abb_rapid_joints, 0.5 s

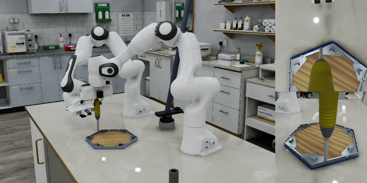R joints -57 37 47 141 49 60 26, 434 -233 100, -20 94 -26, 98 21 0, 9. L joints -74 -28 123 117 34 49 -52, 420 -109 196, 1 -4 -100, -99 -13 0, 34. Camera 1062 1659 707, -45 -86 -23, -89 46 -2
T_ROB_R: MoveAbsJ [-56.8,36.6,46.8,141.4,49.0,60.2,25.9], vmax, fine, tool0;
T_ROB_R: g_MoveTo 9.3;
T_ROB_L: MoveAbsJ [-74.2,-28.4,123.3,117.5,33.6,49.0,-52.5], vmax, fine, tool0;
T_ROB_L: g_MoveTo 34.0;

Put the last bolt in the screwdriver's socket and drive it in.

T_ROB_R: g_MoveTo 9.7;
T_ROB_L: MoveAbsJ [-74.4,-28.9,123.6,117.4,33.9,48.9,-52.5], vmax, fine, tool0;
T_ROB_L: g_MoveTo 27.1;
